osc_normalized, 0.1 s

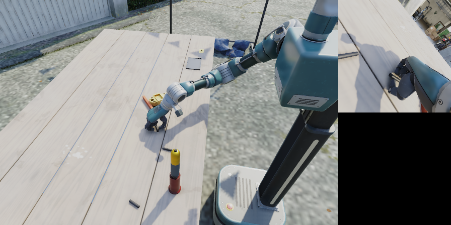R 568 41 756, 0 -1 -100, 90 44 -1, 9, tips 18 30 106, 18 65 108, 7 43 74, -10 40 66, -22 39 59. Base. Camera 363 724 1538, 15 -71 -69, -98 -20 -1

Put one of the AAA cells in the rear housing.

[0.001, -0.006, 0.013, 0.000, 0.000, 0.000, 0.81, 0.000, 0.000, 0.000, 0.000, 0.000, 0.000, 0.000, 0.000, 0.000, 0.000, 0.000, 0.000, 0.000, 0.000, 0.000, 0.000, 0.000, 0.000]
